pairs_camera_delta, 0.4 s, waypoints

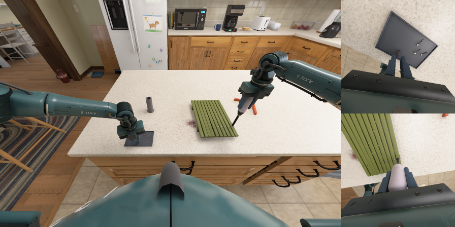R 355 -35 546, -1 70 71, 100 -2 3, 33. L -177 140 583, 0 71 71, 95 -23 22, 13. Base. Head 0 45. Camera 548, 0 -71 -71

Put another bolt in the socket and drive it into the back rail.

R: position x=+0 y=+4 z=+4 rotation rx=+0.0 ry=-0.1 rz=+0.0 grip=-33 | L: position x=+0 y=+0 z=+0 | base forward=+0 left=+0 turn_left=+0.0 | head pan=-0.1 tilt=+0.0
